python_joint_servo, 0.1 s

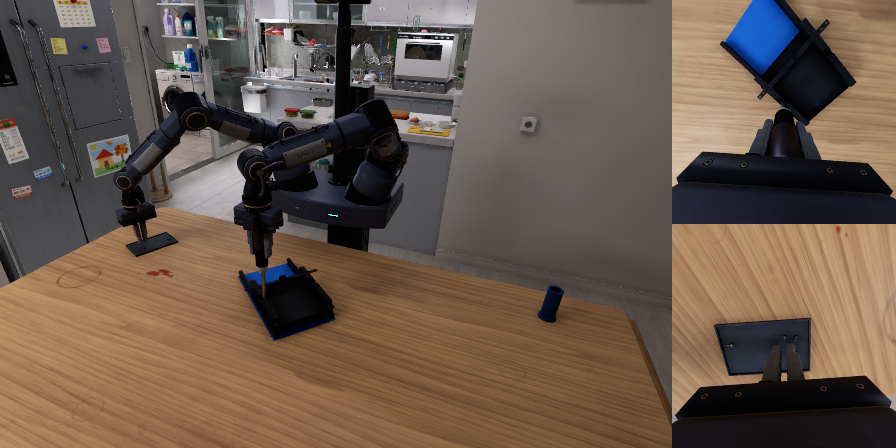R joints 17 59 -48 74 36 48 49, 444 -546 39, 0 1 -100, 93 -38 0, 7. L joints -5 61 32 64 -48 76 43, 578 22 206, 0 0 -100, 1 100 0, 32. Torso joints 552. Base. Camera 1300 501 723, -83 -32 -46, -37 93 3
right.servo_j([0.296, 1.038, -0.846, 1.289, 0.620, 0.831, 0.847])
right.gripper.move(0.007)
left.servo_j([-0.090, 1.069, 0.566, 1.114, -0.841, 1.332, 0.755])
left.gripper.move(0.032)
torso.move(0.552)
base.move(0.000, 0.000, 0.000)

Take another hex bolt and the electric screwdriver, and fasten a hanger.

right.gripper.move(0.009)
left.servo_j([-0.090, 1.068, 0.566, 1.119, -0.841, 1.330, 0.757])
left.gripper.move(0.022)
